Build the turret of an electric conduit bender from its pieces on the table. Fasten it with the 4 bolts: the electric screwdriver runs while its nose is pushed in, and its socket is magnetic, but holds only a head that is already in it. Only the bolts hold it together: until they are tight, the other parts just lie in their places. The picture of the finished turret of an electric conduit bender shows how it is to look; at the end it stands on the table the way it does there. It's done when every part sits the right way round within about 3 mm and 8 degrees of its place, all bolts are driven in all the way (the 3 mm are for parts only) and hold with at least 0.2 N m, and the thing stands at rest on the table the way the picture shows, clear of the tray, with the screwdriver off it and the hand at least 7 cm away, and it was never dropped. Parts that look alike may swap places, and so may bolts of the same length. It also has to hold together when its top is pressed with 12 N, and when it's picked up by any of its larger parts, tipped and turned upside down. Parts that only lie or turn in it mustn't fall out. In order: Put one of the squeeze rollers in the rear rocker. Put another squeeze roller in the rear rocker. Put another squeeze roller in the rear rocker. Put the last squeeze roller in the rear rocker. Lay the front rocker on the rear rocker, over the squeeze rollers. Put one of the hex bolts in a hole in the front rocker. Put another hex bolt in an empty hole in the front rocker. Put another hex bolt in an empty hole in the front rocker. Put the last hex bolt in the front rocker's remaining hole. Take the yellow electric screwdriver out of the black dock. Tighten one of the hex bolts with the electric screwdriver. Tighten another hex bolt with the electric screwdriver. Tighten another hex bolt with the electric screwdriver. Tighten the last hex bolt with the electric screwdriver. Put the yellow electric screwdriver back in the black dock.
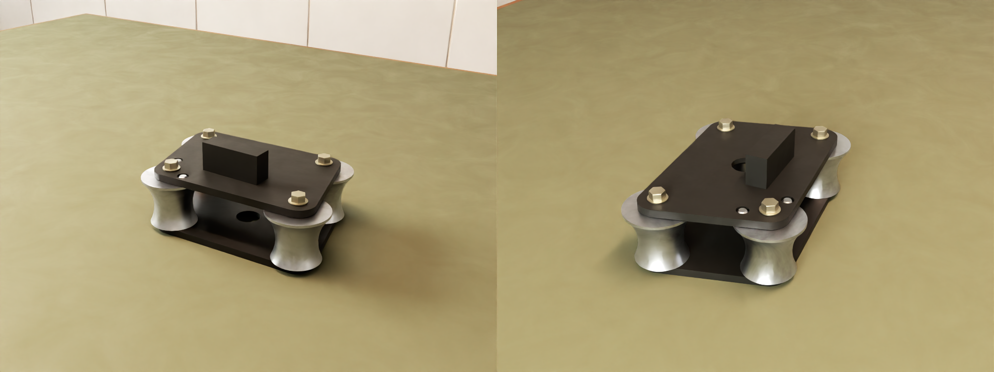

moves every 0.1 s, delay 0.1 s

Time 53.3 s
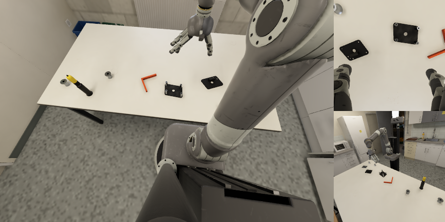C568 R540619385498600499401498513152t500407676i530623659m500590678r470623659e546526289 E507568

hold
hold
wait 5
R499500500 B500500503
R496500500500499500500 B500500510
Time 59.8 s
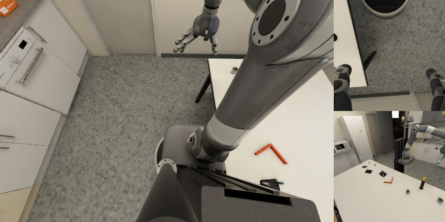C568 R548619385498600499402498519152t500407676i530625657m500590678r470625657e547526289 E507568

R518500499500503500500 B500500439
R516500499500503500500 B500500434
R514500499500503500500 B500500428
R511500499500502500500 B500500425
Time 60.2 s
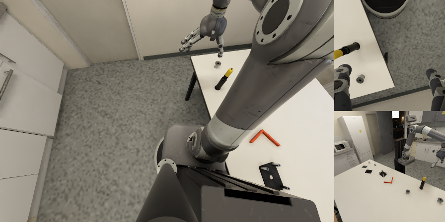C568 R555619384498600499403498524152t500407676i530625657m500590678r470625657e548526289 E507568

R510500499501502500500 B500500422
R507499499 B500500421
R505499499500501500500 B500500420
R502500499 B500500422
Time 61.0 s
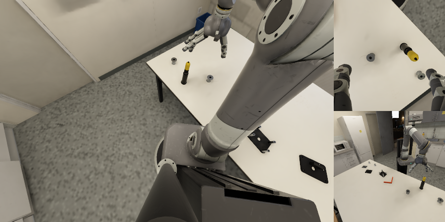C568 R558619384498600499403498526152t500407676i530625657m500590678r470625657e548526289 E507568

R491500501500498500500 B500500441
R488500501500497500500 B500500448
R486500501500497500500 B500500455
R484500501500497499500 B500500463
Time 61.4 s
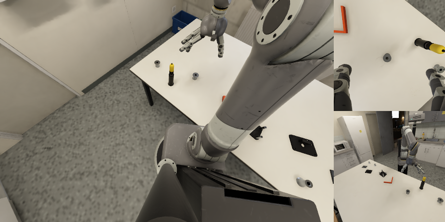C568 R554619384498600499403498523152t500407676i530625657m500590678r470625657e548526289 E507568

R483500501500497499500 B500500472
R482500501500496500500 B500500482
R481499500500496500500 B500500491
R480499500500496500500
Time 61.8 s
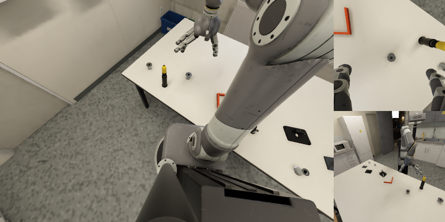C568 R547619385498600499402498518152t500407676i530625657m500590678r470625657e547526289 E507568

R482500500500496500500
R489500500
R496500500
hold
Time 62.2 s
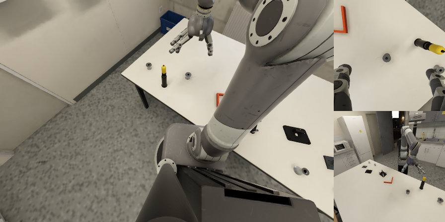C568 R540619385499600499401499513152t500407676i530625657m500590678r470625657e546526289 E507568

hold
hold
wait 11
R500498500t500504500m500496500
R500490500t500512500m500488500
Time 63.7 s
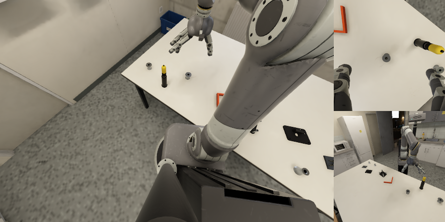C568 R540619385498600499401499513152t500408676i530625657m500590678r470625657e546526289 E507568

R498482501500501500500
R492475505499508500500t500510499m500490499
R484476510499517500500t500508499m500490499
R476494514498524501500t500507500m500489500
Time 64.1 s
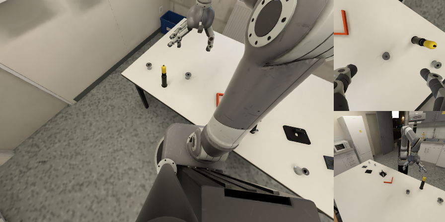C568 R537610386498600499403498522132t500421676i530625657m500576678r470625657e546526289 E507568

R471513516498529502500t500507500m500488500
R469523518498531502500t500507500m500487500
R469525518499530501500t500507500m500488500
R469526517500530502500t500508500m500488500
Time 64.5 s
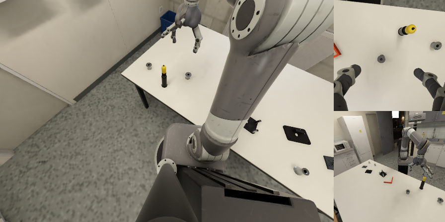C568 R525616394495600497422498562109t500429676i530625657m500561678r470625657e543529299 E507568

R468525517500531503500t500508499m500488500
R469525518500531502500t500509500m500488500
R469525519500530502500t500509500m500489500
R469526518501530503500t500510500m500495500
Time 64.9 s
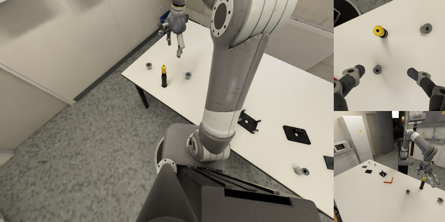C568 R510627402492600499459498591086t500437676i530625657m500547678r470625657e538535309 E507568

R470525518502531503500t500510500m500496500
R469525517502531503500t500510500
R469525516502531503500t500511500
R469525516502531502500t500501500m500496500
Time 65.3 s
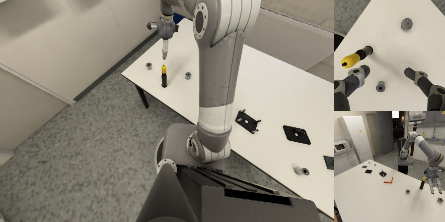C568 R496638410490599504506496600071t500448676i530625657m500542678r470625657e532540316 E507568

R469525517502531502500t500507499i500496503m500486498r500496503
R468525518502531502500t500514498i500493506m500476495r500493506
R468525518503530502500t500517497i500493506m500478494r500493506
R468525518503530502500t500501501i500503497m500512502r500504497
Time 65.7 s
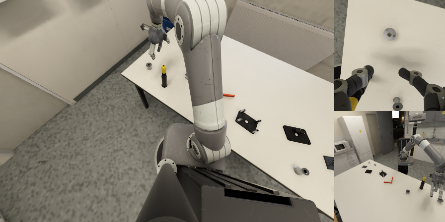C568 R483649418491599510552496586043t500458675i530620661m500525675r470620661e522548322 E507568

R469525517503531502500t500495501
R470527516503529501500i500506495
R473528515503526501500
R479529511503520501500r500501499
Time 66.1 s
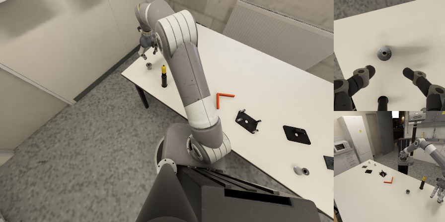C568 R469661426496599516584495554059t500457676i530625657m500540678r470624658e509558327 E507568

R487529507503513500500
R493527504502507500500
R496526502501504501500
R499521502
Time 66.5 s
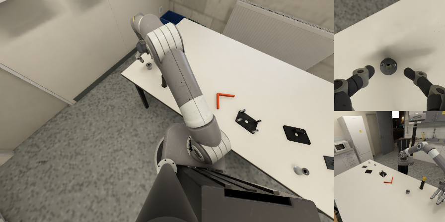C568 R464673429499598519592494538061t500457676i530625657m500541678r470623658e501567330 E507568

R500514501r500502498
R500506500
hold
hold
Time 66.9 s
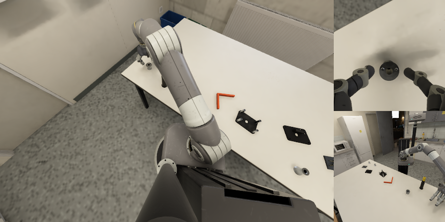C568 R464679429498598520593494537061t500457676i530625657m500541678r470623659e500570332 E507568

hold
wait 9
R501502500
R501508498
R502516497
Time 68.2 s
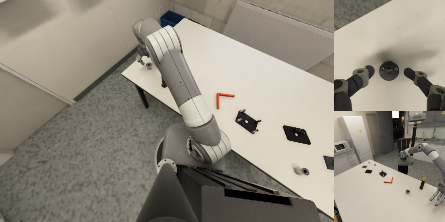C568 R464679429498598520593494537061t500457676i530625657m500541678r470623659e500570332 E507568

R502521496
R502522497
R501518498
R500513499
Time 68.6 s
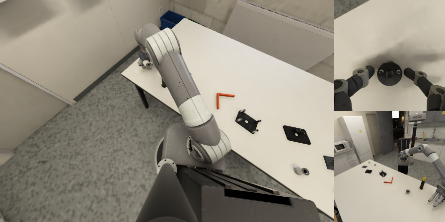C568 R465688428499598519593494537061t500457676i530625657m500541678r470623659e499572333 E507568

R500506500
R500502500
hold
Rt500504500m500496500r500502498
Rt500505500m500495500
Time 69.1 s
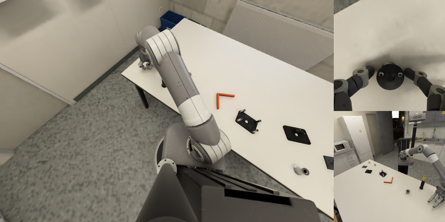C568 R464691428498598520593494537061t500457676i530625657m500541678r470623659e499574334 E507568

Rm500495500
Rt500505500m500495500
Rt500505500m500495500
Rt500505500m500495500
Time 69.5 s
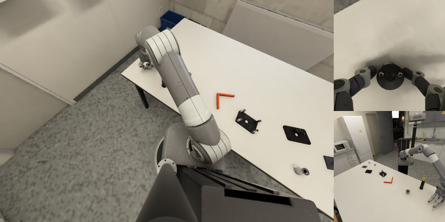C568 R464691428498598520593494537050t500462676i530625657m500535678r470622659e499574334 E507568

Rt500505500m500495500
Rt500505500m500495500
Rt500505500m500495500
Rt500505500m500495500
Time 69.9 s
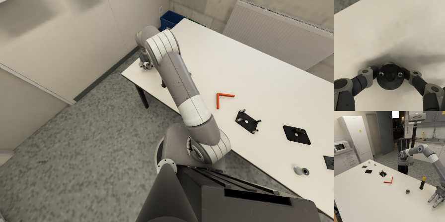C568 R464691428498598520593494537039t500467676i530625657m500529678r470622659e499574334 E507568

Rt500505500m500495500
Rt500505500m500495500
Rt500504500m500500499
Rt500499500m500498499
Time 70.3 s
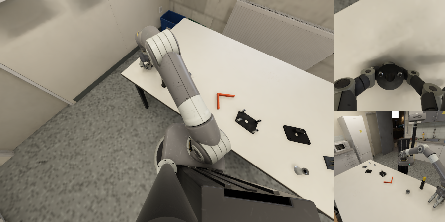C568 R465691428498598520593494537030t500473676i530625657m500526678r470622659e499574334 E507568

Rt500506498i500498502m500487496r500501499
Rt500514495i500495505m500475491r500497502
Rt500520493i500491508m500468487r500494505
Ri500491507m500470487r500492506
Rt500519493i500492506m500470487r500494504
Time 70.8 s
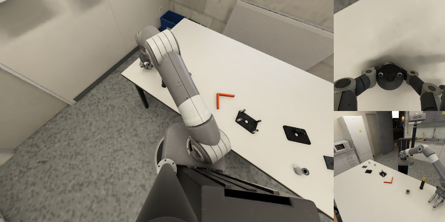C568 R465691428498598520593494537026t500474675i530619662m500524678r470615665e499574333 E507568

Ri500492506r500496503
Ri500492505r500499501
Ri500492505
hold
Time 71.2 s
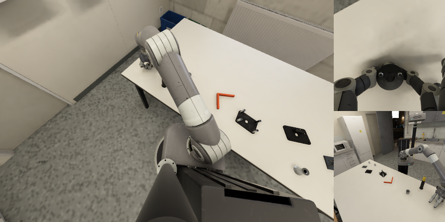C568 R465691428499598520593494537026t500474675i530608670m500524678r470608670e499574333 E507568

Ri500494503
Ri500494503
Ri500494503r500499500
Ri500495503
Ri500495502r500499500
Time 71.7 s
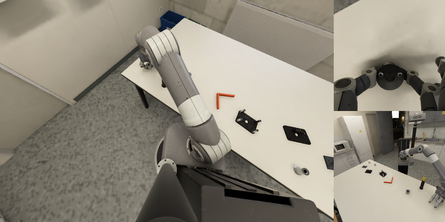C568 R465691428499598520593494537026t500474675i530600674m500524678r470608670e499574333 E507568

Rr500495503
Rr500493504
Ri500499500
hold
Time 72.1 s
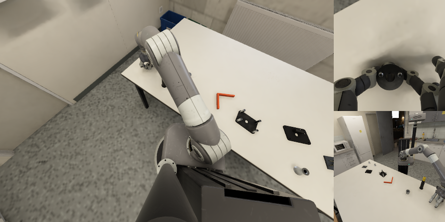C568 R465691428498598520593494537026t500474675i530595676m500524678r470603673e499574333 E507568

Rr500498501
Rr500498501
hold
hold
Rr500498500
hold
Rr500498501
Rr500498501
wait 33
R500498500m500469487
R500492500
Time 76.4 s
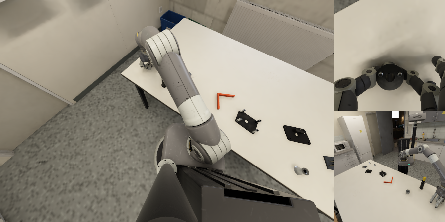C568 R465691428498598520593494537026t500474675i530594676m500524678r470595676e499574333 E507568

R501482500
R508469497500504500500
R517461493500509500500
R530468488500516500500
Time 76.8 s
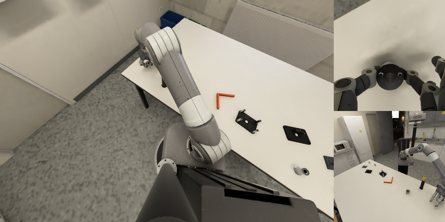C568 R466684427499598520594494535026t500474675i530594676m500524678r470595676e500570331 E507568

R542480484500523500500
R547490482500526499500
R549493481499527499500
R549495480499527500500
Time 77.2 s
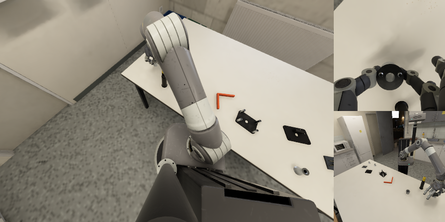C568 R483674421505598520600494504026t500474675i530595676m500524678r470595676e503557323 E507568

R550496480499527500500
R550496480500527499500
R548496480500526499500
R547496479499525499500
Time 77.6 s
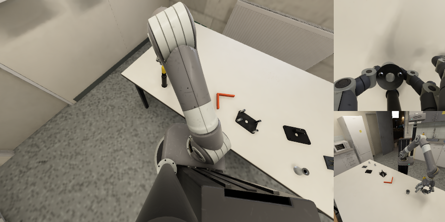C568 R505672412512598516593495463026t500474675i530595676m500524678r470595676e506550317 E507568

R548495478499524499500
R547495476499522499500
R546495474499520499500
R545495473500519500500
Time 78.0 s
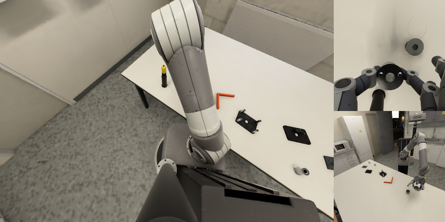C568 R526671401517598510573495432026t500474675i530595676m500524678r470595676e509544312 E507568

R545495471500518500500
R544495469499516499500
R542496469499514499500
R541497468499513499500
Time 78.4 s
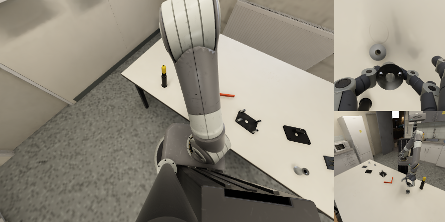C568 R546669388519598506552495414026t500474675i530595676m500524678r470595676e514539307 E507568

R541496466499512499500
R539496466500511500500
R538496465500510500500
R539496464499509499500
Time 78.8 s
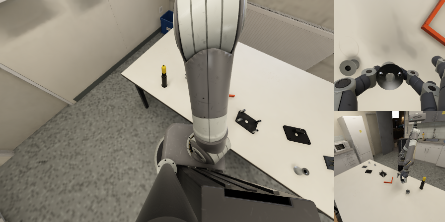C568 R565668373519598502535495406026t500474675i530595676m500524678r470595676e521534301 E507568

R539497463499508499500
R539497463499507499500
R538496462499506500500
R536495462500506500500
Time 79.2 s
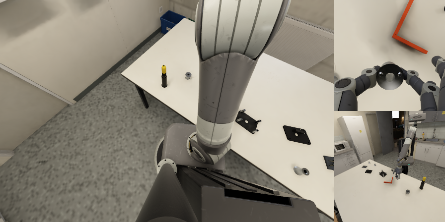C568 R582667356520598499522495403026t500474675i530595676m500524678r470595676e528529295 E507568

R536496462500506499500
R535497461499505499500
R536497461499505499500
R536497461499505500500
